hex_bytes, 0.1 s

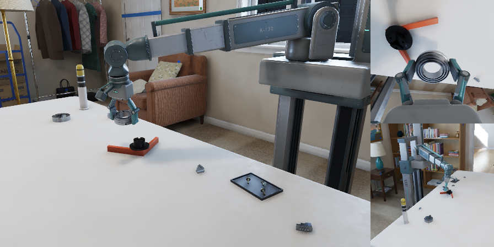R -209 310 997, 2 99 16, -90 -5 43, 75. Base. Camera 405, 0 31 95, 100 0 0

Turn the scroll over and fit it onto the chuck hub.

8437B57CB8188318D9548800800800
